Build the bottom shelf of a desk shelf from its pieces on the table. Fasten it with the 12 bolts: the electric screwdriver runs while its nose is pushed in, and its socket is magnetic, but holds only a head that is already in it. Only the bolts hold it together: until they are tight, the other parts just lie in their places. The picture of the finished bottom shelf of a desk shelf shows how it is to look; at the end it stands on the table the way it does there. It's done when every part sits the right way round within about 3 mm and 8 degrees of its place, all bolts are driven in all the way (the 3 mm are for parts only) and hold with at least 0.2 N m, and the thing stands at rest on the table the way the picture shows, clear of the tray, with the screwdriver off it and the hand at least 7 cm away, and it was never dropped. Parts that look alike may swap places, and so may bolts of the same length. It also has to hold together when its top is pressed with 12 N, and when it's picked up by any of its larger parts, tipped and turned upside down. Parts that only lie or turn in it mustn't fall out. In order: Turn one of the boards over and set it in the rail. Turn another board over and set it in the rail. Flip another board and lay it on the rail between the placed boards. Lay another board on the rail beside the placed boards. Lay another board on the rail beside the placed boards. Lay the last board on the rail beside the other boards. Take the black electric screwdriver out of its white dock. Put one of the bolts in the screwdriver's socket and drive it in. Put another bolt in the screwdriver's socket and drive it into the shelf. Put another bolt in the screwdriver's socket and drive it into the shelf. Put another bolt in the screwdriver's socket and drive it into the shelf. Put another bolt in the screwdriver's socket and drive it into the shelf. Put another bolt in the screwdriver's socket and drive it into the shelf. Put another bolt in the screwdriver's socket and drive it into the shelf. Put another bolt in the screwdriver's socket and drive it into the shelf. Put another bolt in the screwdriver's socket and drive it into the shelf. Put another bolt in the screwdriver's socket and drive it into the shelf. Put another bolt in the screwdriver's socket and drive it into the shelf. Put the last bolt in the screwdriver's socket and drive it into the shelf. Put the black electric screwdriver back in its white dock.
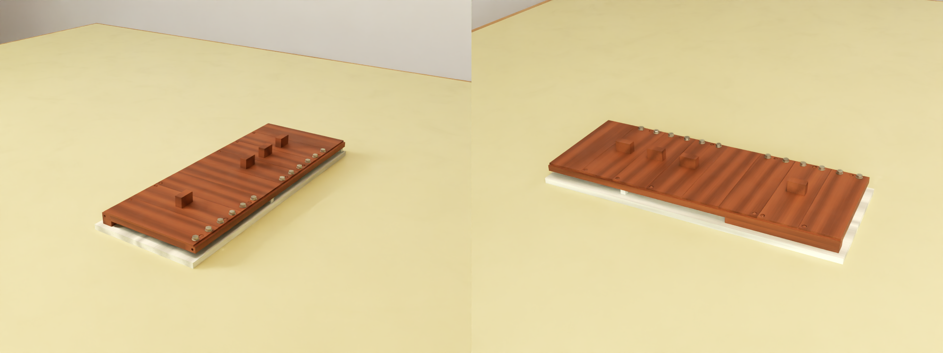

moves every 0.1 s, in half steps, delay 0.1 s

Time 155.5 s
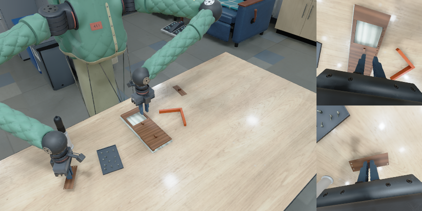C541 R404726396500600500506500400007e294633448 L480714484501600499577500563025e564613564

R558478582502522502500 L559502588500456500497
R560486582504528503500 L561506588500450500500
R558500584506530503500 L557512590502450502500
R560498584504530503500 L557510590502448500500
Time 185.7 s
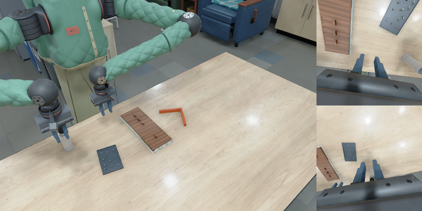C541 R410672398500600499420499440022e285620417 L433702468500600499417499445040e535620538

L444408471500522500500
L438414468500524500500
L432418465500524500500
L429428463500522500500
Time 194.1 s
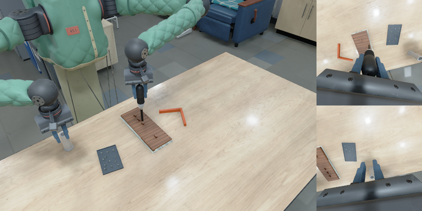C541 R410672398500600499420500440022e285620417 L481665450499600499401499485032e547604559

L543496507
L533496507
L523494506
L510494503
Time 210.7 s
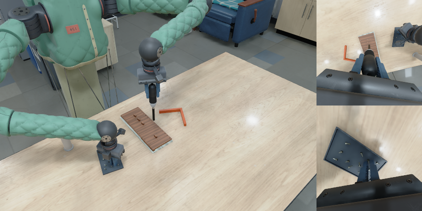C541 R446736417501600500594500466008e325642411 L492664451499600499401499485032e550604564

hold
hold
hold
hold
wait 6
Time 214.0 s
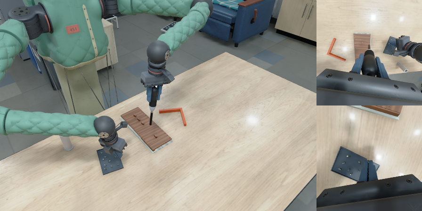C541 R455727423518597515587491452002e321644412 L493670451486598488414482452032e554612573

R560484544543530468500 L507524507496454526500
R558484543543528470500 L505522507496456526500
R556486543542526474500 L505524509498456528500
R550486540538522477500 L504528511499456530500e507544531
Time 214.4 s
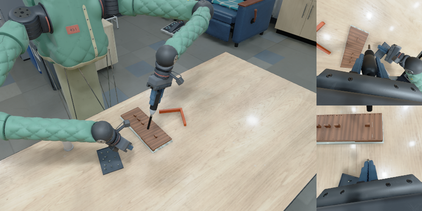C541 R467724432544582536572492431002e318653414 L494676452473594478440466427032e557620581

R543488533529514484500e520548513 L505528507500462528500
R533490523518508491500 L500528502501472520500
R524490516509504495500 L496524497500482512500
R508498511 L490524497499492506500
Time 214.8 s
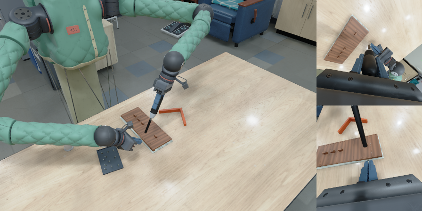C541 R477721438558567546563500422002e320662416 L495682452463588469470457414032e558627588

L491510495
R500496502 L494502499
R500494502
hold
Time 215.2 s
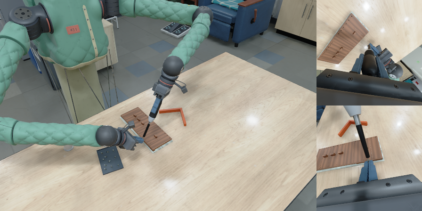C541 R478721439558566547562500422002e321663417 L494686451462587468475457414032e558630588

hold
hold
hold
R498498502
hold
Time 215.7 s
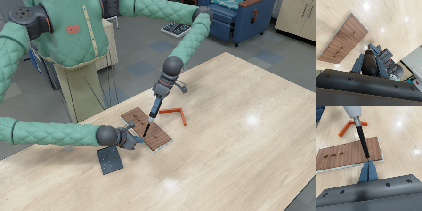C541 R478721439558566547562500422002e321662417 L494686451462587468475457414032e558630588

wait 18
L498496502
L496500501
L493502503
L496502501
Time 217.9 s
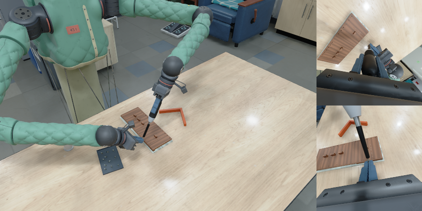C541 R478721439558566547562500422002e321662417 L494687451462587468474457414032e558630588

L496500501
L496500501
L498500502493518495500
L500500502475554480500
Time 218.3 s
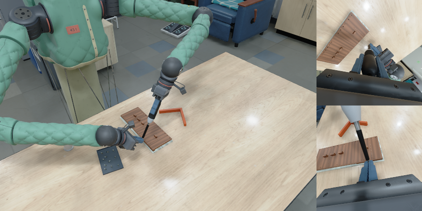C541 R478721439558566547562500422002e321662417 L493688451462587468475457414032e558630587

L499498504462582470500
R502494502500500498500 L499498504457592465500
L498498502457594465500
L497498504458592467500e495518491
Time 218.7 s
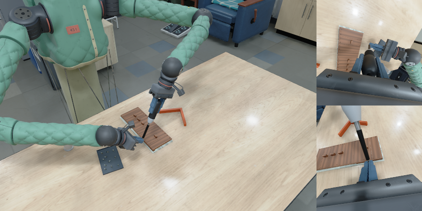C541 R478721439558566547562500422002e321663417 L493688451461586467428450452032e558633588

L498498502459594465500
L500498502457596465500
L500498502459592465500
L499498504457592465500e495516491
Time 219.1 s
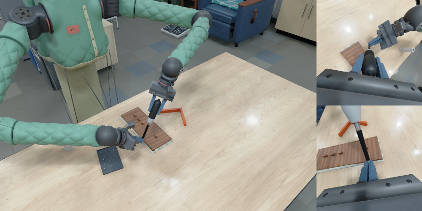C541 R478721439559566547562500422002e321663417 L492688451460586467409468526032e557636589

L499496504458590467500
L500496502475558480500
L500496502491522493500
hold
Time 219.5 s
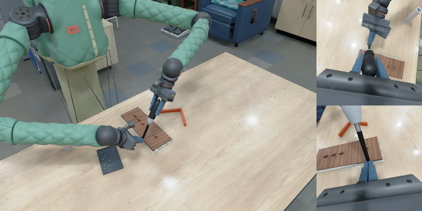C541 R478721439559566547562500422001e321663417 L492688452460586467437500578032e557638589

hold
hold
hold
hold
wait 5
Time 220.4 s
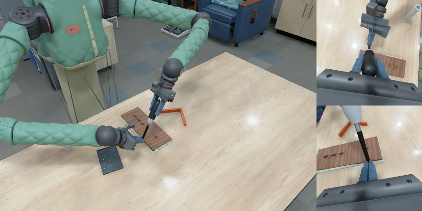C541 R478721439559566547562500422001e321663417 L492688452460586467438501579032e557638589

hold
hold
hold
hold
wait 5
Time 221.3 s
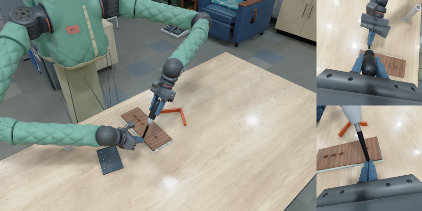C541 R478721439559566547562500422001e321663417 L492688452460586467438501579032e557638589

hold
hold
hold
hold
hold
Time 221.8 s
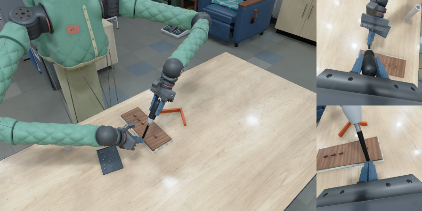C541 R478721439559566547562500422001e321663417 L492688452460586467438501579032e557638589

hold
R500498502500500500514
R500498502500500500508
hold
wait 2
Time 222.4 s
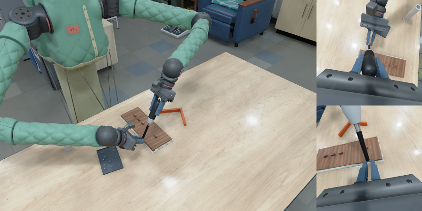C541 R478721439559566547562500422010e321663417 L492688452460586468438501579032e557638589

hold
R496498501 L502494502
R486508496498500502500 L511484510
R474516488491498503500 L520474515504494499500
R460514482476492511500 L526472514516478498500
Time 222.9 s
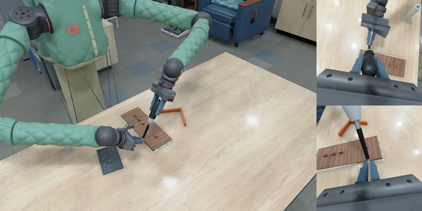C541 R477722439558566547562500422008e320663417 L493688452460586468438501579032e557638590

R453508477460486520500 L529478509527464496500
R449504476452482525500 L530486505533454495500e496460461
R449502478449480529500e527438480 L526490500533450493500
R451500478449478531500 L524494500532450491500
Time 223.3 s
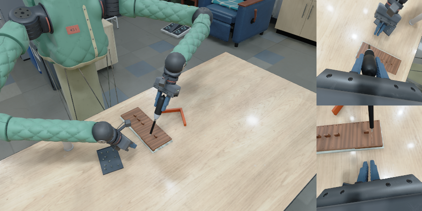C541 R468725434546583533570489429008e318654414 L500684454469592475421490561032e558630588

R453496477450476533500 L526496500528448488500
R452500481452476535500 L522500499526448488500
R450500480454476537500 L522504499524446486500
R452504481457476540500 L521510497523448483500
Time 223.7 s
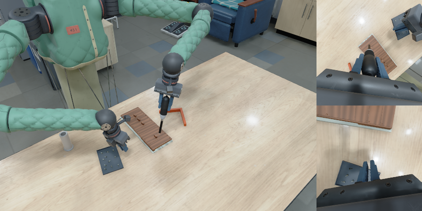C541 R459726430525597509582484445008e323642411 L504684453482597486405487529032e556623580

R454508481460478538500e563468496 L518516499519450483500
R458516483469482532500 L518522501514464488500
R466520485478488523500 L516526504507480493500
R479524493490494513500 L509528505
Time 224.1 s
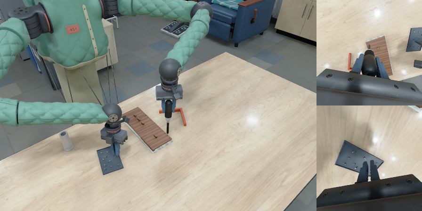C541 R448728425497598479593495465008e332634410 L510688452498600498401497488032e554619572

R492520499 L501520504
L500508502
R499502504 L498500502
hold
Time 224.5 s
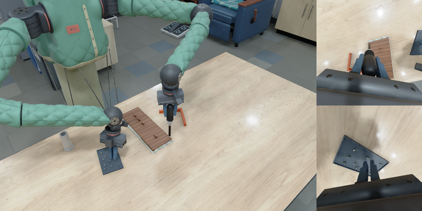C541 R445733423492596475595499467008e334636410 L511694453499600500401499485032e553621572

hold
hold
hold
hold
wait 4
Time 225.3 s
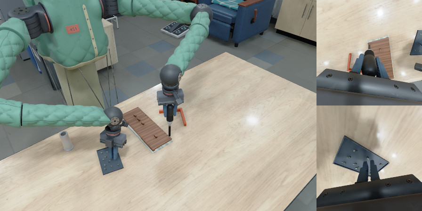C541 R445733423492597475594499467008e334636410 L511694453499600499401499485032e553621572

hold
hold
hold
hold
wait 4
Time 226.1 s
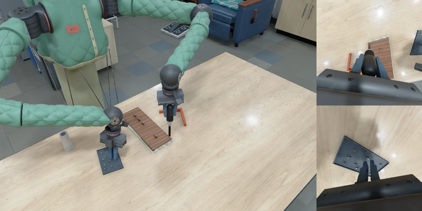C541 R445733424492597475594499467008e334636410 L511694453499600499401499485032e553621572

hold
hold
hold
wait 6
L500496502
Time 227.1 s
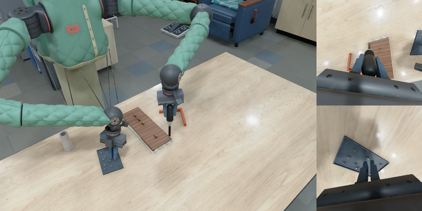C541 R445733423492597475594499467008e334636410 L511694453499600499401499485032e553621572

L502498502
L502500502
L500502502
L500502502
L500502502
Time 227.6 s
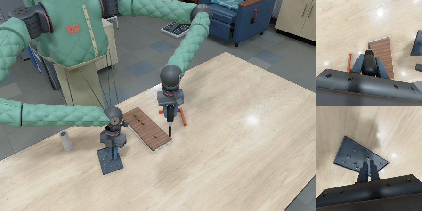C541 R445733424492597475594499467008e334636410 L511695452499600500401499485032e553622572

hold
hold
hold
L498496502
hold
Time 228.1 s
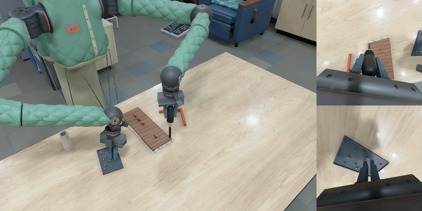C541 R445733424492597475594499467008e334636410 L511696452499600499401499485032e553622572

hold
L500498502
L500500502
L500500502
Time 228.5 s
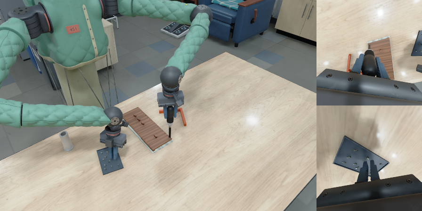C541 R445733423492597475594499467008e334636410 L511696452499600500401499485032e553622572

hold
L500496502500498498500
hold
hold
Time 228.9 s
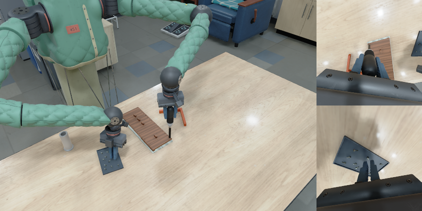C541 R445733424492597475594499467008e334636410 L511697452499600500401499485032e553623572

hold
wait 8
L499496504
hold
L497496504
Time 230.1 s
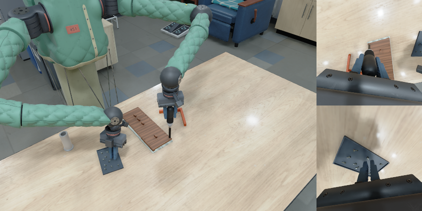C541 R445733423492597475594499467008e334636410 L511697452499600499401499484032e553623572

L497496504
hold
L500496502
hold
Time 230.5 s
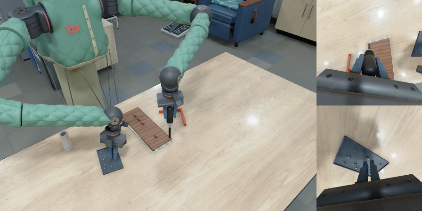C541 R445733423492597475594499467008e334636410 L511697452500600499401499484032e553622572

hold
hold
hold
hold
hold
hold
hold
hold
hold
hold
hold
hold
L500498502
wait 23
R498498502 L500500502
R498502502498502502500 L500502502
R498504502 L500504502
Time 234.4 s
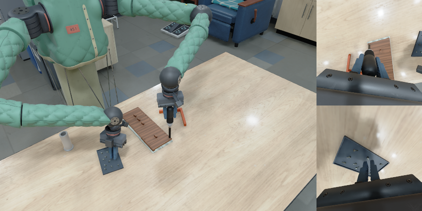C541 R445733423492597475594499467008e334636410 L511697452499600500401499484032e553623571

R500504502 L501506504
R500502500 L499506504
R500502502 L500506502
R500502502 L500506502
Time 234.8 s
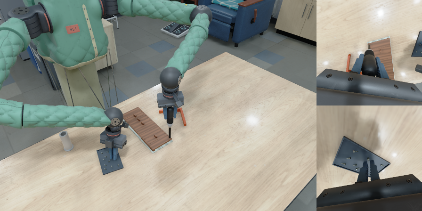C541 R445734423491596474594499466008e334637410 L511697452499600499401499484032e553623572

R500502502
R502502502
R502502502
hold
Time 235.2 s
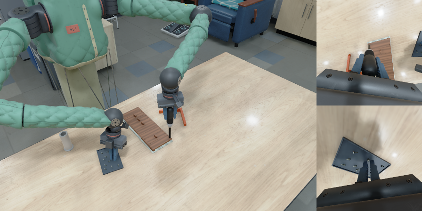C541 R445735423491596474594499466008e335637410 L511698452499600500401499485032e553623571

R500498500500500500492
L500506502
hold
hold
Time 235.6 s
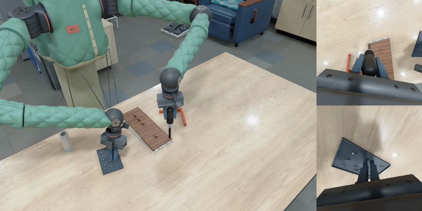C541 R445736423491596474594499467002e335637410 L511698452499600500401499484032e553623571

R498498502
hold
hold
hold
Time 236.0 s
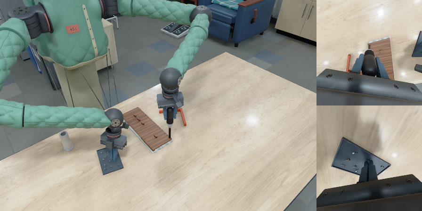C541 R445736423492596474594499467002e335637410 L511698452499600500401499485032e553623571

hold
hold
L501506504
hold
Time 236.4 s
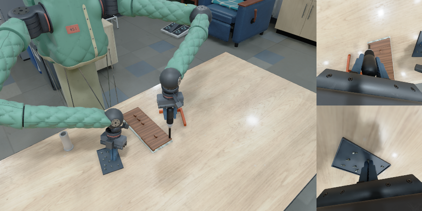C541 R445736423491596474594499466002e335637410 L511698452499600500401499485032e553623571

hold
hold
hold
hold
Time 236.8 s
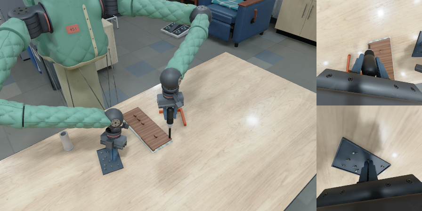C541 R445736423491596474594499466002e335637410 L511698452499600499401499484032e553623571

L500506502
hold
hold
hold
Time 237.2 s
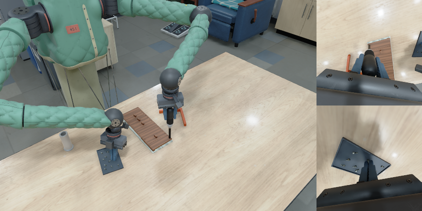C541 R445736423491596474594499467002e335637410 L511698452499600500401499485032e553624571

hold
hold
hold
L500504502500502500500
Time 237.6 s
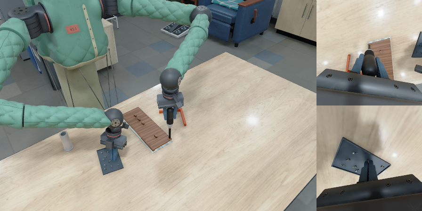C541 R445736423491596474594499467002e335637410 L511698452499600499401499484032e553624571

hold
hold
hold
hold
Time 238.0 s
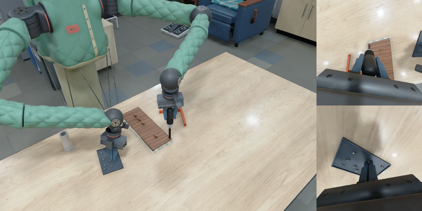C541 R445736423491596474594499467002e335637410 L511698452499600500401499485032e553624571

hold
hold
hold
hold
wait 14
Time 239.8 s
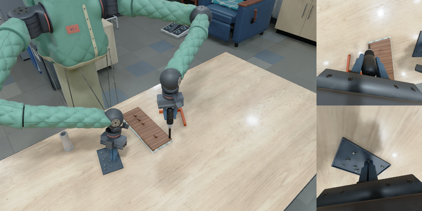C541 R445736423491596474594499467002e335637410 L511698452499600500401499485032e553624571

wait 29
R502486502 L499500504
R503470505500502498500 L499494504
R517460511510508489500 L494494511495500495500
R533460521519516479500 L484496522487500490500
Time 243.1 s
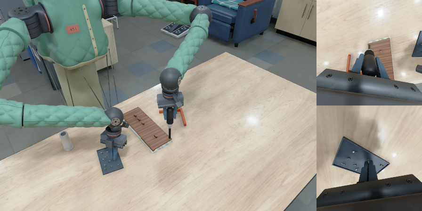C541 R445733423492596474594499466002e334636410 L511698452499600499401499485032e553623571

R544464529529524472500 L479500531480500485500
R550472532535528469500 L476500535478500483500
R553478534539530468500 L476502537478500483500
R555484537541530468500e491540507 L474504535478500483500e507506523
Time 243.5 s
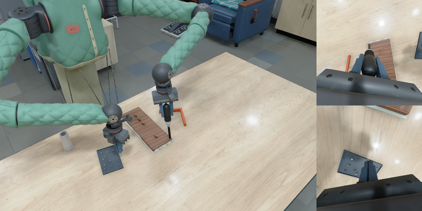C541 R454726428507600493586490450002e330639410 L507698457511598485402508484032e556623579

R555486535541528470500 L475506531476500482500
R555486535543528472500 L477508529478500484500
R552488532540524478500 L482508526482500487500
R546490527535520483500 L484508522482502487500
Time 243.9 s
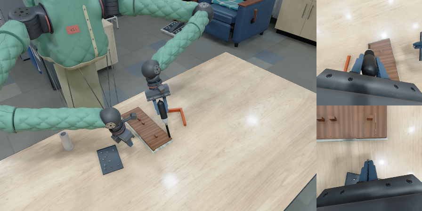C541 R466723436530593519571492430002e326647412 L503700464524592468403518481032e558624585

R539490524524514488500 L487502516487502490500
R530492519513508492500 L492490511
R518494513507504497500 L495478505
R507496507 L497474506e501488496
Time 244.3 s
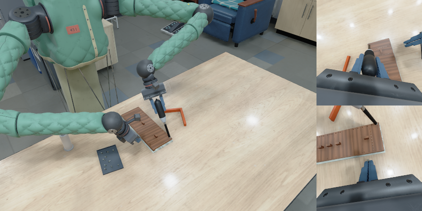C541 R474721440541586532563499422002e327653413 L500701467529587460405523480032e558626588

Re514502500 L497480504
hold
hold
hold
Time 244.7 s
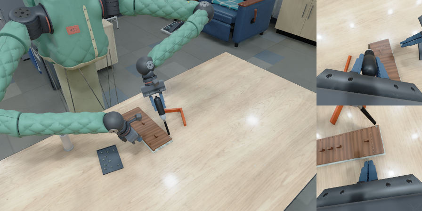C541 R476721441542585533562500422002e328653413 L500697467529587460405523481032e558623588

L500496502498500500500
hold
hold
hold
